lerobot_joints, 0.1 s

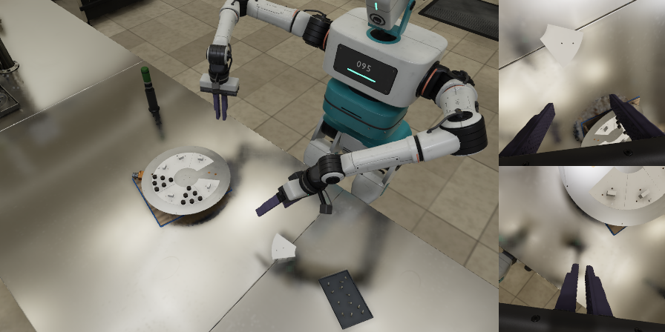R joints 119 74 -123 111 -85 83 4, 400 -381 128, 0 0 -100, 51 -86 0, 13. L joints 110 22 -128 85 -57 33 118, 576 27 122, 24 -45 -86, 91 -20 36, 100. Torso joints 321. Base. Camera 1085 381 1025, -49 -44 -76, -68 73 1
{"right_j1.pos": 118.9, "right_j2.pos": 73.9, "right_j3.pos": -123.2, "right_j4.pos": 111.4, "right_j5.pos": -84.8, "right_j6.pos": 82.5, "right_j7.pos": 3.9, "right_grip.pos": 10, "left_j1.pos": 109.6, "left_j2.pos": 22.2, "left_j3.pos": -127.8, "left_j4.pos": 85.2, "left_j5.pos": -57.0, "left_j6.pos": 33.5, "left_j7.pos": 117.6, "left_grip.pos": 78, "t1.pos": 320.8, "forward.pos": 0.0, "left.pos": 0.0, "turn_left.pos": 0.0}

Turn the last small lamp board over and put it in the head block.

{"right_j1.pos": 118.4, "right_j2.pos": 73.8, "right_j3.pos": -123.5, "right_j4.pos": 111.4, "right_j5.pos": -85.1, "right_j6.pos": 81.9, "right_j7.pos": 4.0, "right_grip.pos": 10, "left_j1.pos": 108.6, "left_j2.pos": 17.9, "left_j3.pos": -128.5, "left_j4.pos": 78.4, "left_j5.pos": -57.2, "left_j6.pos": 41.0, "left_j7.pos": 123.7, "left_grip.pos": 78, "t1.pos": 325.3, "forward.pos": 0.0, "left.pos": 0.0, "turn_left.pos": 0.0}
